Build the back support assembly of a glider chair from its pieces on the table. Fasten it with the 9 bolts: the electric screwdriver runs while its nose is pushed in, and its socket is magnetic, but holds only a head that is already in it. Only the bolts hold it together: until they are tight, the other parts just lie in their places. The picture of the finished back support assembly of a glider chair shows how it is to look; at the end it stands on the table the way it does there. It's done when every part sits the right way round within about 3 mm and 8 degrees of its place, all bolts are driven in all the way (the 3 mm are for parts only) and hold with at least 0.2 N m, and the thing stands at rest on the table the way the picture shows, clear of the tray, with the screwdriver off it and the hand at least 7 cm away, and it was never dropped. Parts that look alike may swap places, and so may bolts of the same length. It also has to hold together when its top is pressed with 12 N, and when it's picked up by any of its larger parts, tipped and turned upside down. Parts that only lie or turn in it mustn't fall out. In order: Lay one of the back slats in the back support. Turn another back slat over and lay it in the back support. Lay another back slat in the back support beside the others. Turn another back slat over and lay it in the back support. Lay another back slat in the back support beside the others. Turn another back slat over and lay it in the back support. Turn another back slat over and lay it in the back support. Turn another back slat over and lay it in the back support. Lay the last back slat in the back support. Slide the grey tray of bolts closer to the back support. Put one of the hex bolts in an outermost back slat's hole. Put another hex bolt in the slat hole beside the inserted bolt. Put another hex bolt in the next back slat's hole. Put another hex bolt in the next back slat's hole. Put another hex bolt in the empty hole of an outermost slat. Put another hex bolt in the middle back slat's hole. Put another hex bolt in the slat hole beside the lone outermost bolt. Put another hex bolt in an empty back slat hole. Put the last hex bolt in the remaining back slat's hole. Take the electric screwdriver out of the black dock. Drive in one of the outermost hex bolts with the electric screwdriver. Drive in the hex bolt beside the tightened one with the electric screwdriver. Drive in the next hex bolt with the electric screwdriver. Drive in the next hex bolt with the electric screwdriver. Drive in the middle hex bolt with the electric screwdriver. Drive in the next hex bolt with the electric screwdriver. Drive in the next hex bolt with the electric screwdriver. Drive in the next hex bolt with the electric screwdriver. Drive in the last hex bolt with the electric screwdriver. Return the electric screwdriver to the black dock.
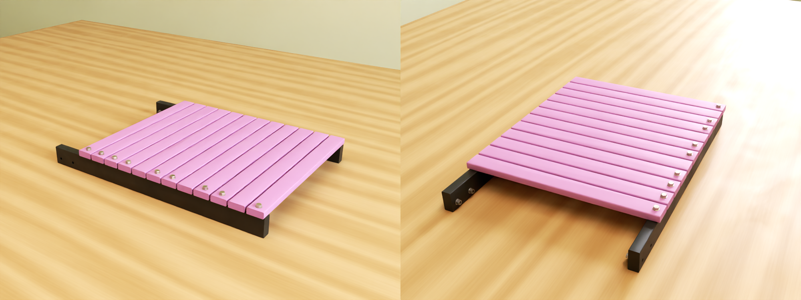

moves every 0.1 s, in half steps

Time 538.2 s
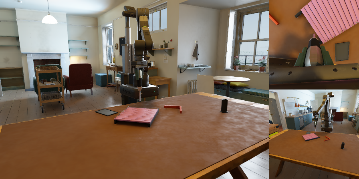C511 R500547576501600500432500427033e511424642

R418514503498442502500
R440514502498448502500
R464512502500458502500
R482512501500470500500
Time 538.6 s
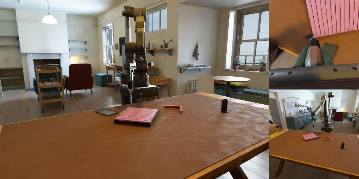C511 R486551577500600500464500407033e507425638

R494510500500484500500
R498510500500494500500
R500510500
R500508502
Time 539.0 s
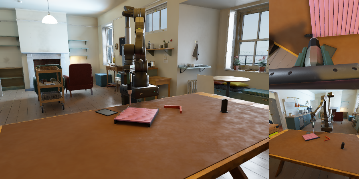C511 R485554577500600500471500404033e506426635

hold
hold
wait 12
R498498502
R492500504
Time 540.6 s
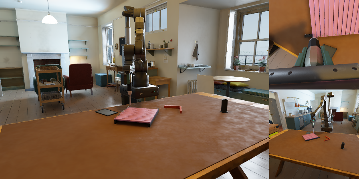C511 R485554577500600500471500404033e506426635

R486502505
R486504505
R490502505
R496500504
